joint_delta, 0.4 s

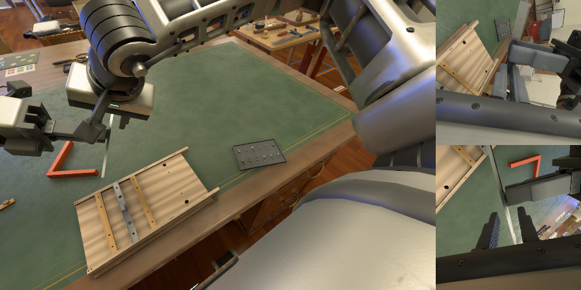R joints 109 31 -103 120 -110 62 -58, 448 -15 213, 51 29 -81, 28 83 48, 30. L joints 69 38 -69 89 -48 69 -2, 429 17 205, -30 -85 -43, -49 -25 83, 7. Torso joints 351. Base. Head -34 50. Camera 104 -43 459, 54 -36 -77, -55 -83 0

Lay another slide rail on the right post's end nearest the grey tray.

R520516504521518506501500 L497500499500499499496493 T503 B500500500
